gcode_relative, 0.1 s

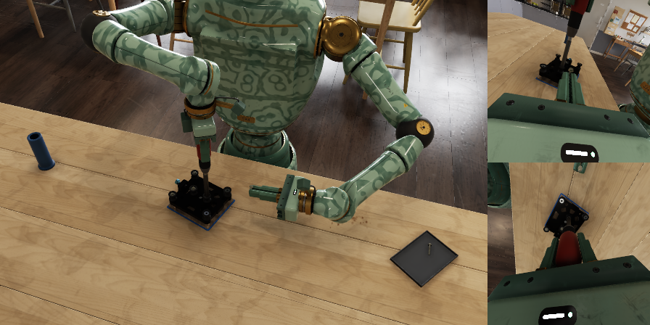R 485 -9 215, 0 0 -100, 87 50 0, 34. L 473 119 100, -1 -99 -11, -100 0 6, 3. Base. Camera 1168 294 917, -68 -20 -71, -30 95 2

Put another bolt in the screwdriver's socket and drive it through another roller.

T1 G91 G1 X0.0 Y0.0 Z0.0 A0.0 B0.0 C0.0 S0.2
T2 G91 G1 X0.2 Y-1.3 Z-0.3 A-0.3 B-0.7 C-0.1 S0.2
